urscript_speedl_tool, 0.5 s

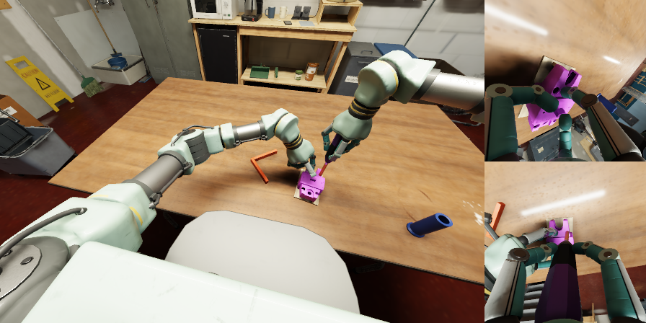R 296 390 356, -1 100 1, 55 2 -84, 28, tips 0 -22 146, 18 10 146, -19 11 146. L 262 500 366, 59 80 -13, 67 -39 63, 9, tips 0 0 147, 17 -9 108, -16 -9 108. Base. Camera 559, 0 78 63, 100 0 0

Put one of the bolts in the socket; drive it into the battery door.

speedl(in_tool([0.000, 0.000, 0.000, 0.00, 0.00, 0.00]), a=5) # right
rq_move(236) # right
set_thumb([0.000, 0.002, -0.001]) # right
set_index([-0.003, -0.002, 0.000]) # right
set_middle([0.000, 0.000, 0.000]) # right
speedl(in_tool([0.000, 0.000, 0.000, 0.00, 0.00, 0.00]), a=5) # left
rq_move(237) # left
set_thumb([0.000, 0.000, 0.000]) # left
set_index([0.000, 0.000, 0.000]) # left
set_middle([0.000, 0.000, 0.000]) # left
set_base([0.000, 0.000, 0.000])
